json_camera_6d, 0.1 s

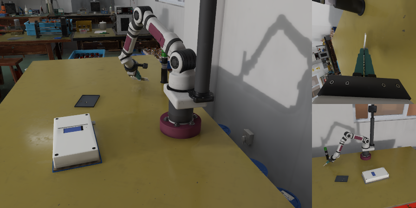R -100 -160 1566, 23 30 92, -20 94 -26, 2. Camera 1303, 0 -91 -41
{"arm": {"position": [-0.100, -0.160, 1.566], "rotation": [0.953, 0.125, -0.277, -0.200, 0.944, -0.261], "gripper": 0.002}}

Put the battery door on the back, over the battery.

{"arm": {"position": [-0.110, -0.158, 1.534], "rotation": [0.950, 0.126, -0.285, -0.240, 0.878, -0.414], "gripper": 0.000}}
